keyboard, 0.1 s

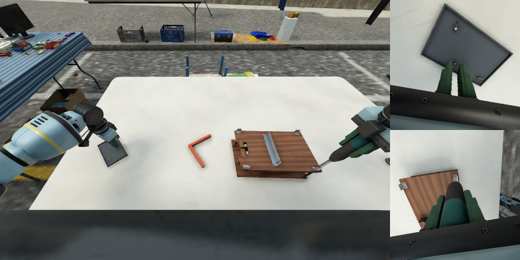R 474 368 220, 1 100 0, 5 -1 -100, 33. L -379 561 355, 0 100 0, -86 0 52, 11. Base. Camera 601, 0 78 62, 100 0 0

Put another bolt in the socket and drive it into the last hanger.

R> r1 x33
